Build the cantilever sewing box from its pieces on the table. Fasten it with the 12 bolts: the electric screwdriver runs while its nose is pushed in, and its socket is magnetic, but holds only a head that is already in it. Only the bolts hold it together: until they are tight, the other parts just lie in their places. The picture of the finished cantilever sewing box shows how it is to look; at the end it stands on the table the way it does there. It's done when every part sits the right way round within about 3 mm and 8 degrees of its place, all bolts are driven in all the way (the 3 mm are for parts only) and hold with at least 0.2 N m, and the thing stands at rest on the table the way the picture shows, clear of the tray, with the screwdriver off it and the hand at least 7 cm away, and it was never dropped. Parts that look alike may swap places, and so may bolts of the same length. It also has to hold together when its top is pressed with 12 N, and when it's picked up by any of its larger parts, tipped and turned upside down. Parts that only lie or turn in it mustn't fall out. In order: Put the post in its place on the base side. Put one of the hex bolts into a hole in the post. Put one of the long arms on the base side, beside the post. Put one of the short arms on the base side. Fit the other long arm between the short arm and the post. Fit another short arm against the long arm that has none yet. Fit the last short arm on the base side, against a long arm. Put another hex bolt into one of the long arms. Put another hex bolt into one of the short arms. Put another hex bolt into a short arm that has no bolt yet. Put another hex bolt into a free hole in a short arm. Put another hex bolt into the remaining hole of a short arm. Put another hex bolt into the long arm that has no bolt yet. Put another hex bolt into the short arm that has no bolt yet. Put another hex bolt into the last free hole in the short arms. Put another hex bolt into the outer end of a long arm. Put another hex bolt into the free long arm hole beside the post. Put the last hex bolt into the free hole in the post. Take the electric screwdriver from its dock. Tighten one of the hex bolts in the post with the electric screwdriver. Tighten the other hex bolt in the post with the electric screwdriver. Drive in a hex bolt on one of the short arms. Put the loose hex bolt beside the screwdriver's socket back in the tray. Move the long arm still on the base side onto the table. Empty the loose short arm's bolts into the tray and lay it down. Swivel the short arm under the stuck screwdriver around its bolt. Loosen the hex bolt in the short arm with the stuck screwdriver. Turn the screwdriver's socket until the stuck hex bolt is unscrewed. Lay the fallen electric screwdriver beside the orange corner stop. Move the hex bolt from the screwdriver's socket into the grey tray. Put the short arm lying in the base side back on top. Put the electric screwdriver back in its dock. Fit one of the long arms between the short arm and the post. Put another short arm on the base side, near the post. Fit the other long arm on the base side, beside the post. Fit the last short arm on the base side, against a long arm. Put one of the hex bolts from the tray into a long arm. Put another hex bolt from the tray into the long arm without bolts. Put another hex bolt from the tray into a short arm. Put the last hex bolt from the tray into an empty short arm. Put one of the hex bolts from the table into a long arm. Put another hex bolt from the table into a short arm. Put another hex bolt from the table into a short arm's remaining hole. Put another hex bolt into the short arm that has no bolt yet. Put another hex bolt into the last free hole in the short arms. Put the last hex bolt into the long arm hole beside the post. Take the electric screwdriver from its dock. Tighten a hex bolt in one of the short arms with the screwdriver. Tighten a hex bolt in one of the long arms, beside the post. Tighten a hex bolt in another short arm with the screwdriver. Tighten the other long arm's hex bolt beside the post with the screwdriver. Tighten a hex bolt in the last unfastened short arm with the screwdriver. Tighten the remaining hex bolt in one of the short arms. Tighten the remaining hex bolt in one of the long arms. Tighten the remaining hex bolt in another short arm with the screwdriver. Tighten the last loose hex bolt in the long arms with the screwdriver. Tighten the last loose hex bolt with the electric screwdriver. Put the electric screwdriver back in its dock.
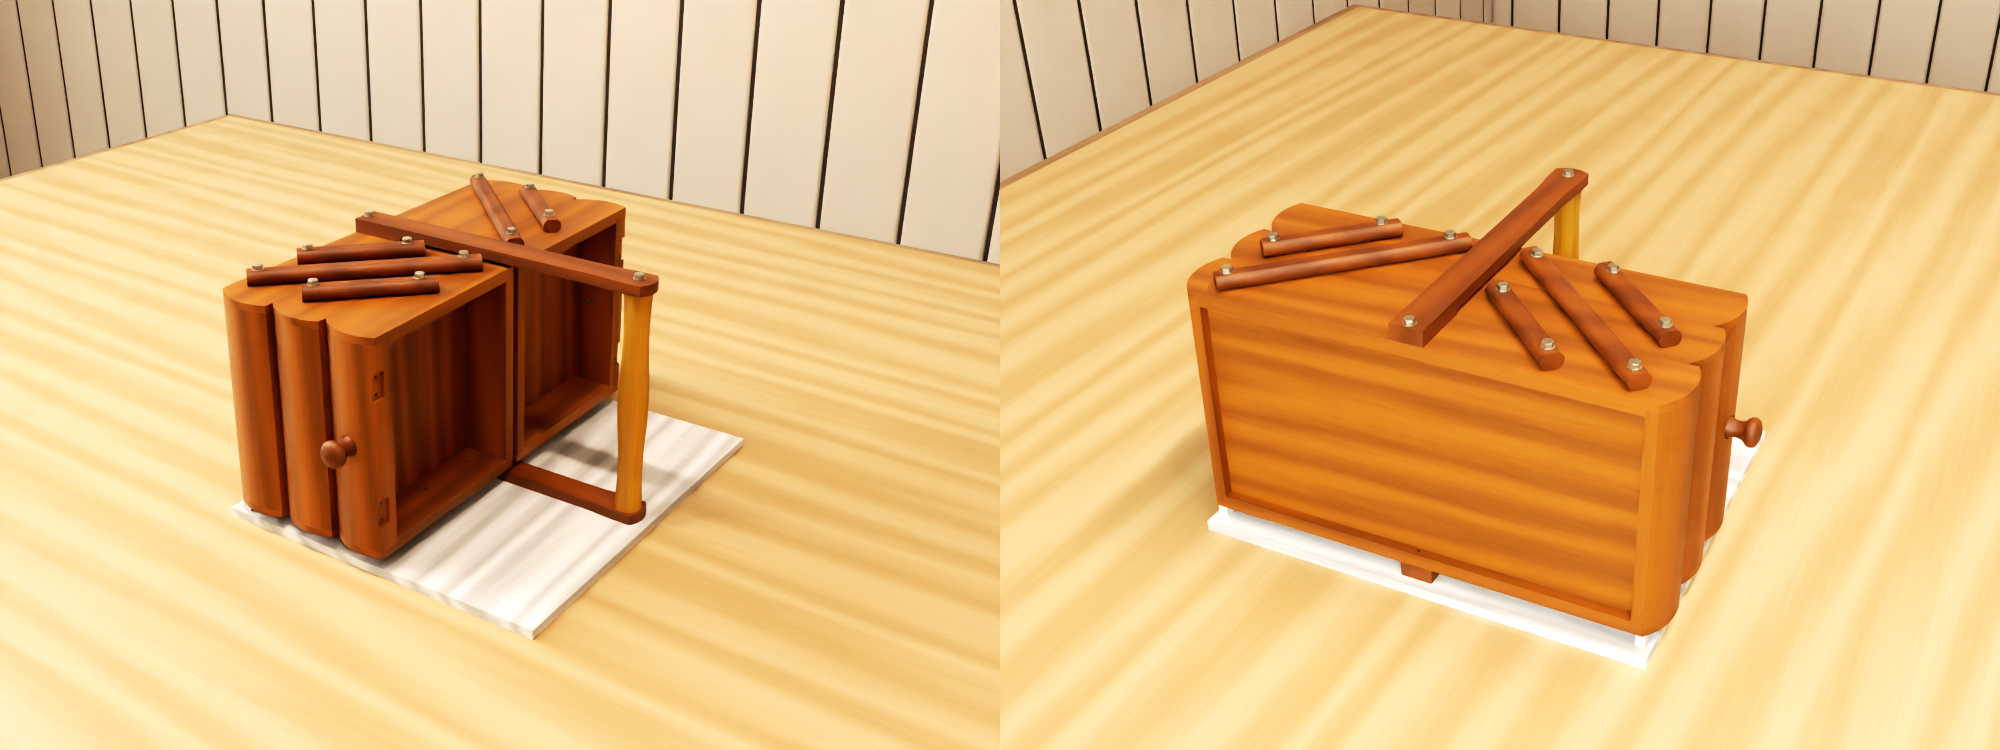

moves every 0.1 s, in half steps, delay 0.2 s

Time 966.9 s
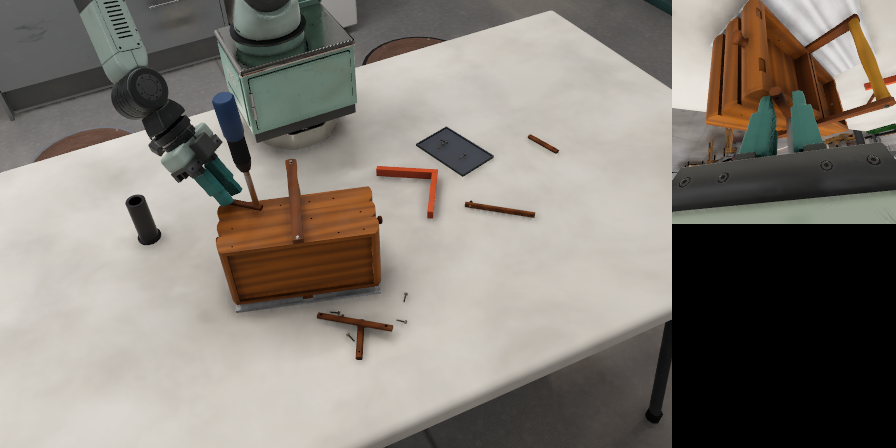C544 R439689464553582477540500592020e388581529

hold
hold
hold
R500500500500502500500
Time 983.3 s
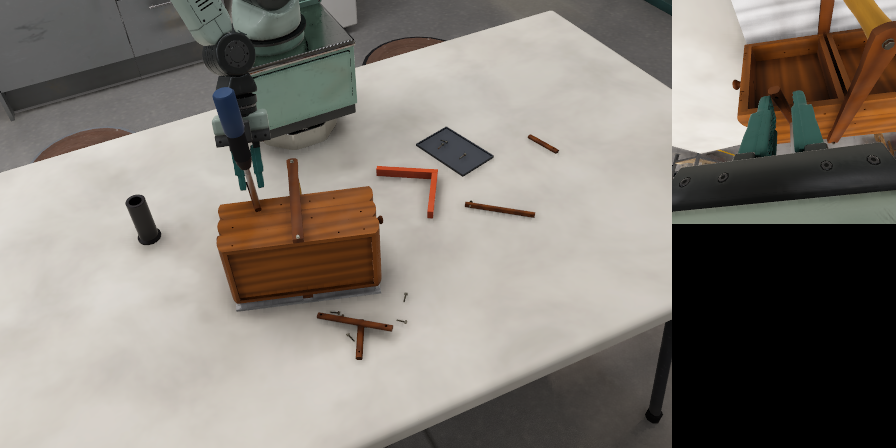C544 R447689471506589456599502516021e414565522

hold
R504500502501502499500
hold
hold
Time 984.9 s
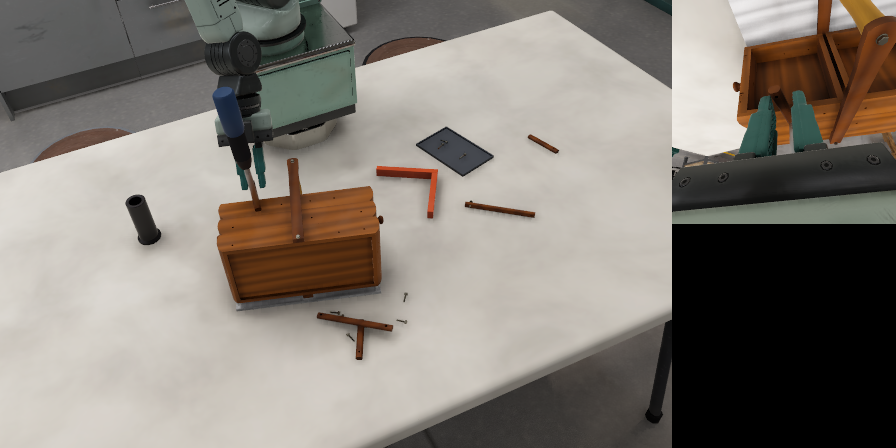C544 R448689471504590457599501512020e427561521

R506502503501504499500
R506502503501506499500
R506500503501506499500
R507500502501504499500
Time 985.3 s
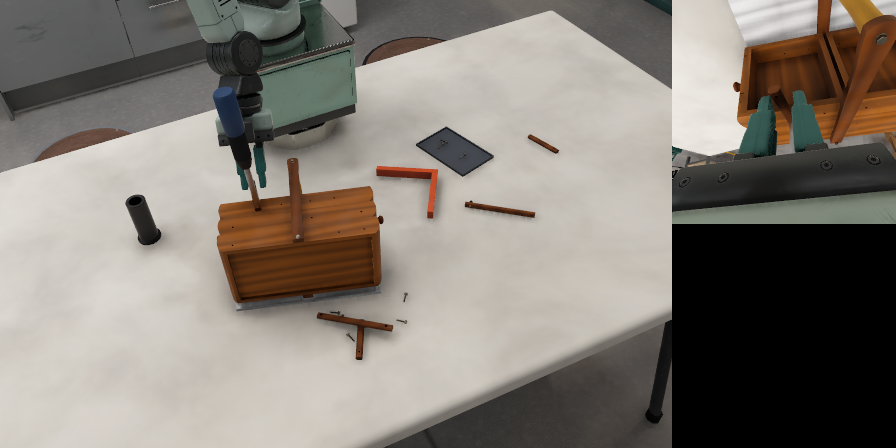C544 R448690471503590457600501510021e428561521

R506500500501504499500
R506500500501506499500
R506500500501506499500
R507500502501504499500
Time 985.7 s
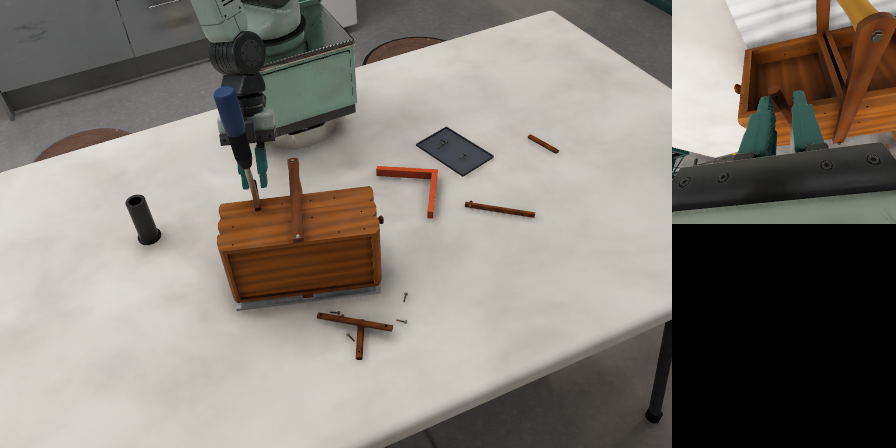C544 R448689472501590457600501506021e430560520

R507500502501504499500
R506500500501506499500
R506500500501506499500
R506500500501504499500
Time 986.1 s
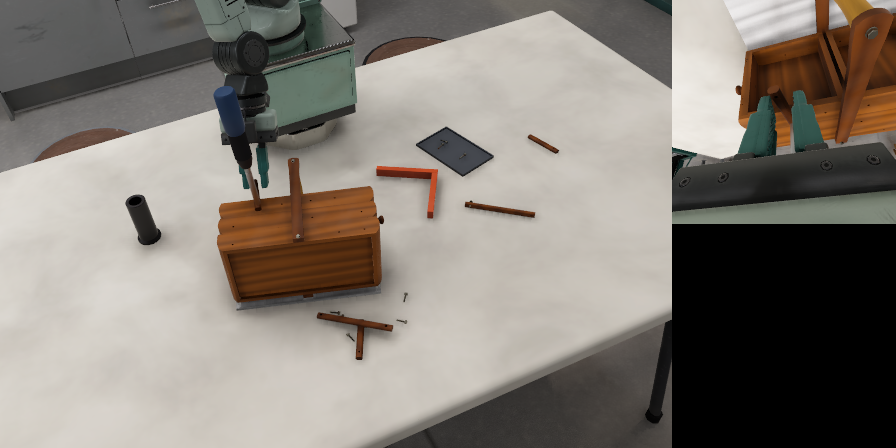C544 R449690472500591458600501502021e432560520

R506502500501504499500
R508502500501504499500
R508500500501504499500
R507500499500504497500
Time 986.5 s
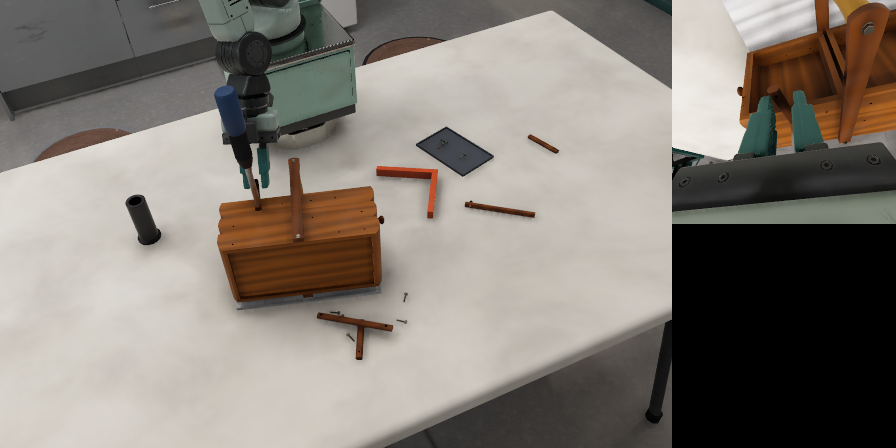C544 R449690472498591459600502498021e435560520

R506502500500504497500
hold
hold
hold
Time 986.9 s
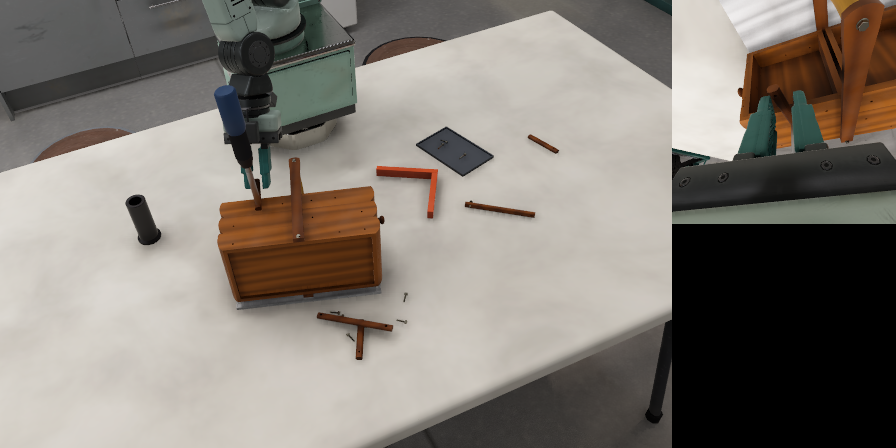C544 R449690472497591459600501495021e435560519

hold
hold
hold
hold
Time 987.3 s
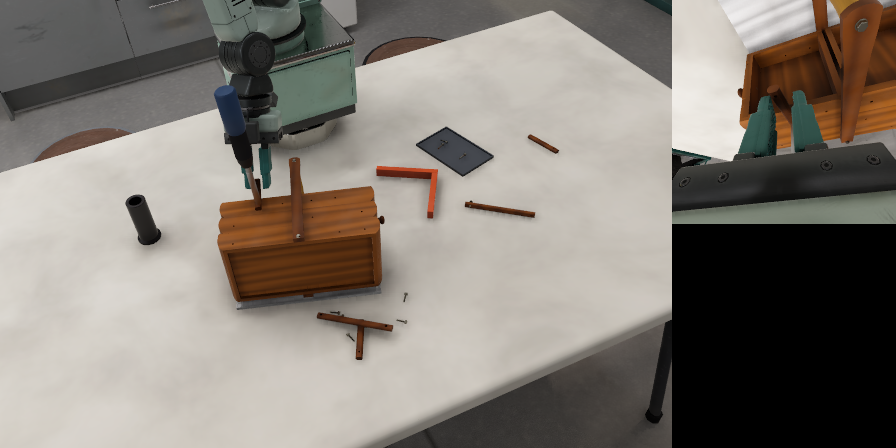C544 R450690472497591459600501495021e435560519

hold
hold
hold
hold
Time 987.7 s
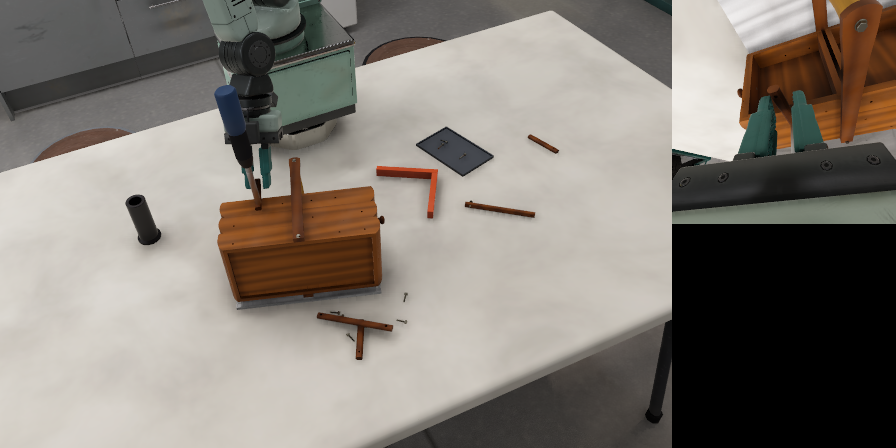C544 R450690472497591459600501495021e435560519

hold
R503500500
hold
hold
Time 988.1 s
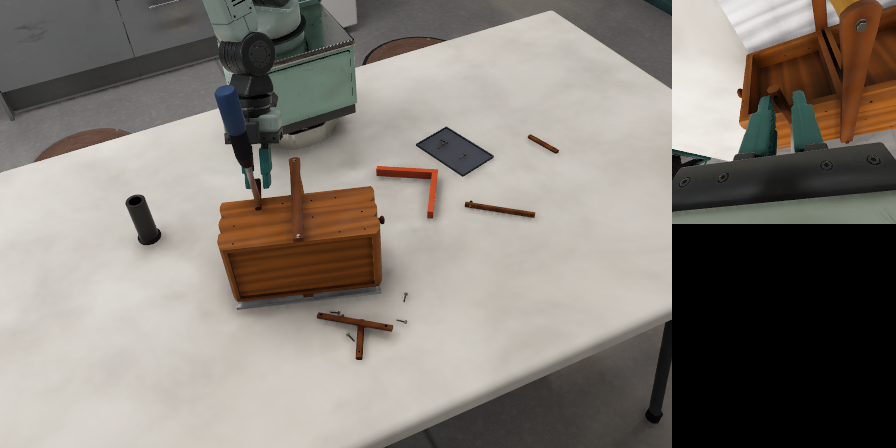C544 R450690472497591459600501495021e435560519

hold
hold
hold
hold
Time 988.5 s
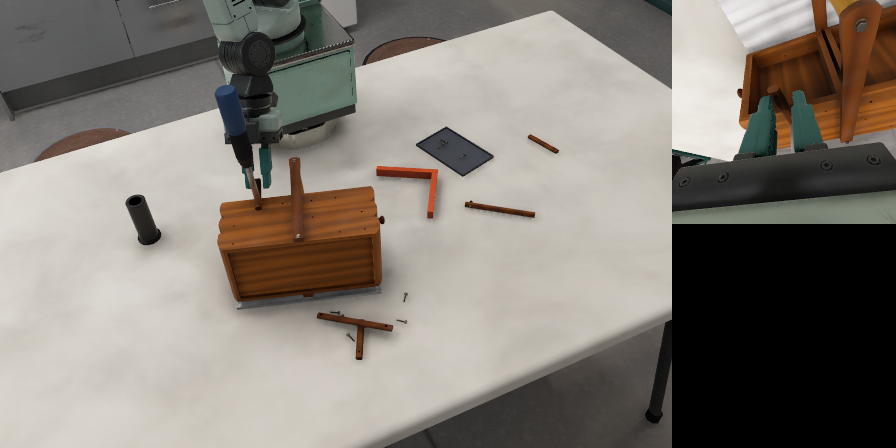C544 R450690472497591459600501495021e435560519

hold
hold
hold
hold
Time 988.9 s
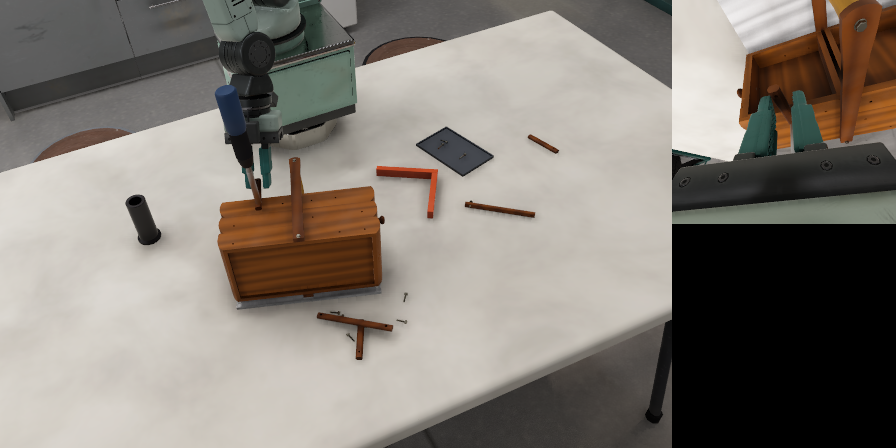C544 R450690472497591459600501495020e435560519

hold
hold
hold
hold
